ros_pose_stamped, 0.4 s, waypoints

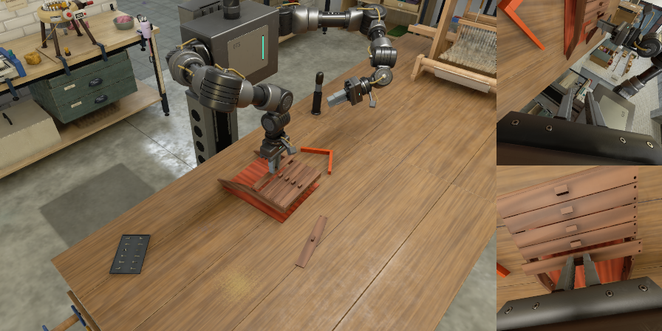R 434 -189 104, 0 0 -100, 7 -100 0, 17. L 420 157 213, -52 -77 -36, 1 -43 91, 22. Base. Camera 1085 -961 1008, -53 53 -66, 72 70 -3
right_pose: {position: {x: 0.4336, y: -0.1894, z: 0.1039}, orientation: {x: 0.999, y: 0.035, z: -0.001, w: 0.000}}
right_gripper: {position: 0.0166}
left_pose: {position: {x: 0.4202, y: 0.1566, z: 0.2127}, orientation: {x: 0.812, y: -0.143, z: -0.231, w: 0.517}}
left_gripper: {position: 0.0218}
base: {forward: 0.0000, left: 0.0000, turn_left: 0.000}

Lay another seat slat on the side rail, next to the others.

right_pose: {position: {x: 0.4349, y: -0.1893, z: 0.0981}, orientation: {x: 0.999, y: 0.035, z: 0.000, w: 0.000}}
right_gripper: {position: 0.0000}
left_pose: {position: {x: 0.4202, y: 0.1567, z: 0.2127}, orientation: {x: 0.812, y: -0.143, z: -0.231, w: 0.517}}
base: {forward: 0.0001, left: 0.0000, turn_left: 0.000}
